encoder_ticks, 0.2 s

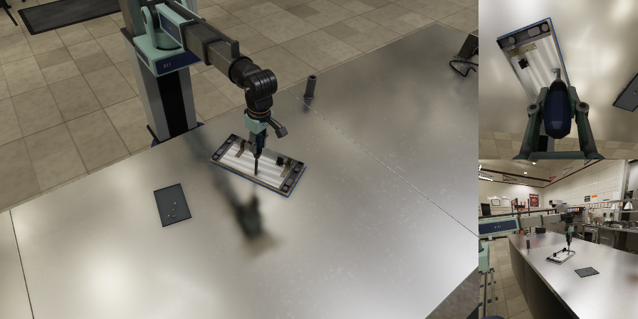R joints 3 96 145 145 0 -96 -14, 796 -42 926, 1 0 -100, 18 -98 0, 30. Torso joints 580. Base. Camera 1359 -471 1647, -56 36 -74, 55 84 -1
2085,3145,145,145,2052,953,1890,30,580,0,0,2048

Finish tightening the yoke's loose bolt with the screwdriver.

2085,3144,145,145,2052,954,1891,1,580,0,0,2048
